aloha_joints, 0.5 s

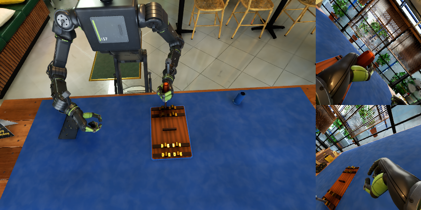R joints 23 31 -28 99 76 -42 35, 511 -52 126, -7 90 -42, 100 8 0, 1, tips 18 35 107, 18 60 108, 6 43 74, -10 41 66, -21 39 60. L joints -29 28 3 128 -30 -2 142, 411 218 183, 64 -77 4, -76 -64 -11, 0, tips 35 -63 103, 20 -37 69, 5 -36 69, -9 -32 64, -21 -30 62. Torso joints 391. Base. Camera 860 225 824, -53 0 -85, 4 100 -2
[-0.501, 0.491, 0.045, 2.237, -0.529, -0.035, 2.482, 0.00, 0.035, -0.063, 0.103, 0.020, -0.037, 0.069, 0.005, -0.036, 0.069, -0.009, -0.032, 0.064, -0.021, -0.030, 0.062, 0.395, 0.537, -0.484, 1.721, 1.328, -0.729, 0.607, 0.01, 0.018, 0.035, 0.107, 0.018, 0.060, 0.108, 0.006, 0.043, 0.074, -0.010, 0.041, 0.066, -0.021, 0.039, 0.060, 0.391, 0.000, 0.000, 0.000]

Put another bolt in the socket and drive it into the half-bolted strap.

[-0.495, 0.495, 0.033, 2.237, -0.530, -0.046, 2.476, 0.00, 0.035, -0.066, 0.102, 0.022, -0.047, 0.058, 0.005, -0.046, 0.058, -0.010, -0.044, 0.052, -0.023, -0.040, 0.045, 0.395, 0.537, -0.484, 1.722, 1.328, -0.729, 0.607, 0.01, 0.018, 0.035, 0.107, 0.018, 0.059, 0.108, 0.006, 0.043, 0.074, -0.010, 0.041, 0.066, -0.021, 0.039, 0.060, 0.391, 0.000, 0.000, 0.000]
